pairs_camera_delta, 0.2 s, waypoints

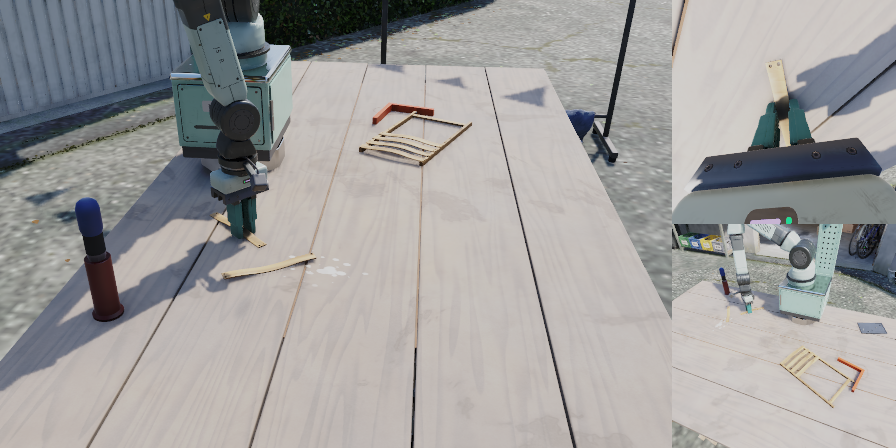R -175 8 1271, 0 88 48, -75 32 -58, 18. Camera 634, 0 -88 -48

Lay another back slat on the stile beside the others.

position x=+4 y=-12 z=-5 rotation rx=-0.7 ry=-0.9 rz=+1.1 grip=-4
